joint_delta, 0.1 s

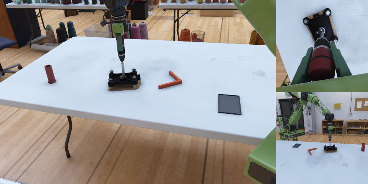R joints -4 42 89 1 47 -41, 941 64 203, 2 1 -100, 71 -71 1, 38. Torso joints 616. Base. Camera 1 750 653, 66 -54 -52, -67 -74 -7

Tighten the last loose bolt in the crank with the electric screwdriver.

R500502499500502500462
